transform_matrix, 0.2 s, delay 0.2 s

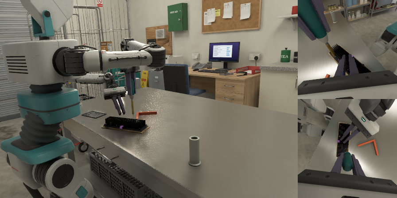R 437 -158 203, 0 1 -100, 99 16 0, 30. L 399 -103 90, -36 -67 -65, -89 46 1, 12. Base. Camera -490 -983 472, 77 59 -25, 59 -80 -6
right matrix: -0.159 0.987 -0.002 0.437 0.987 0.159 0.007 -0.158 0.008 -0.001 -1.000 0.203; gripper: 0.030
left matrix: -0.298 -0.885 -0.357 0.399 -0.576 0.465 -0.673 -0.103 0.762 0.005 -0.648 0.090; gripper: 0.012
base: 0.000 0.000 0.000

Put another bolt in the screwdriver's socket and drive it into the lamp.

right matrix: -0.176 0.984 0.001 0.435 0.984 0.176 -0.001 -0.162 -0.001 0.001 -1.000 0.203; gripper: 0.000
left matrix: -0.328 -0.863 -0.384 0.394 -0.558 0.505 -0.659 -0.123 0.762 -0.002 -0.647 0.087
